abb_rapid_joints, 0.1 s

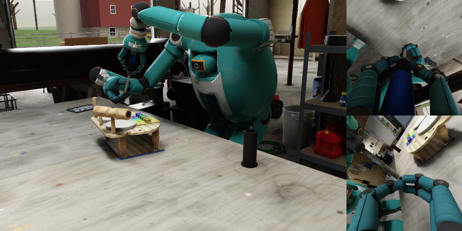R joints 42 34 4 94 -75 91 -106, 472 -129 122, -8 95 -30, 66 -17 -73, 0, tips 0 -5 128, 12 4 130, -12 4 130. L joints 108 42 -59 97 -81 77 42, 472 -78 239, -1 -46 -89, 80 -54 27, 17, tips 0 18 145, 12 -18 146, -12 -15 147. Torso joints 414. Base. Camera 1105 1008 383, -59 -76 -26, -79 62 -3
T_ROB_R: MoveAbsJ [42.5,33.7,3.5,93.9,-75.0,91.1,-105.7], vmax, fine, tool0;
T_ROB_R: g_MoveTo 0.0;
T_ROB_R: Set_thumb [0.0,-5.4,128.4];
T_ROB_R: Set_index [11.5,4.4,129.6];
T_ROB_R: Set_middle [-11.5,4.1,129.7];
T_ROB_L: MoveAbsJ [108.0,41.6,-59.4,96.7,-80.7,76.8,41.8], vmax, fine, tool0;
T_ROB_L: g_MoveTo 17.0;
T_ROB_L: Set_thumb [0.0,17.6,144.7];
T_ROB_L: Set_index [11.5,-17.7,145.7];
T_ROB_L: Set_middle [-11.5,-15.2,146.8];
Set_torso [413.9];
Set_base [0.0,0.0,0.0];

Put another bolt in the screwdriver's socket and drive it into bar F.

T_ROB_R: Set_thumb [0.0,-4.1,127.6];
T_ROB_R: Set_index [11.5,3.5,128.8];
T_ROB_R: Set_middle [-11.5,2.7,128.9];
T_ROB_L: MoveAbsJ [108.1,41.5,-59.9,96.4,-80.5,76.2,51.2], vmax, fine, tool0;
T_ROB_L: g_MoveTo 2.0;
T_ROB_L: Set_thumb [0.0,-8.4,131.2];
T_ROB_L: Set_index [11.5,8.4,133.7];
T_ROB_L: Set_middle [-11.5,1.5,139.7];
Set_base [0.0,0.2,0.0];
